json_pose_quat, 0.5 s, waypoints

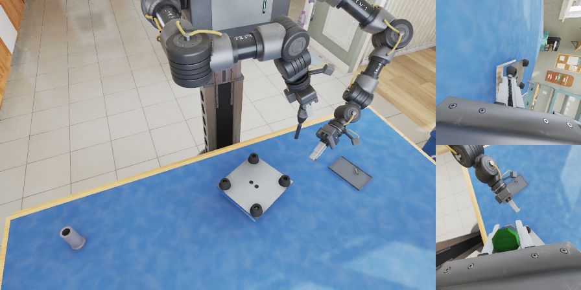R 451 104 359, 2 43 -90, 100 -4 0, 32. L 488 172 128, 38 -78 -51, 9 -51 85, 4. Base. Camera 981 -349 929, -63 18 -75, 31 95 -2
{"right": {"position": [0.451, 0.104, 0.359], "rotation": [0.151, -0.705, -0.675, -0.158], "gripper": 0.032}, "left": {"position": [0.488, 0.172, 0.128], "rotation": [0.475, 0.857, 0.133, 0.147], "gripper": 0.004}, "base": [0.000, 0.000, 0.000]}

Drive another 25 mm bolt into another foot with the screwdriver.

{"right": {"position": [0.451, 0.104, 0.360], "gripper": 0.000}, "left": {"position": [0.462, 0.128, 0.147], "rotation": [0.453, 0.756, -0.224, 0.416], "gripper": 0.006}}
